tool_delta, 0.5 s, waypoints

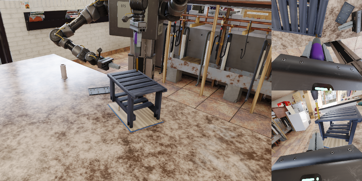R -99 440 1221, 86 9 -50, -50 0 -86, 2. L 15 265 1124, -1 100 -1, -42 0 91, 32. Base. Camera 624, 1 44 90, 100 -3 0

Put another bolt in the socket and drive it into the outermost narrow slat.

R499500500500499500498 L500499503499500500468 B500500500
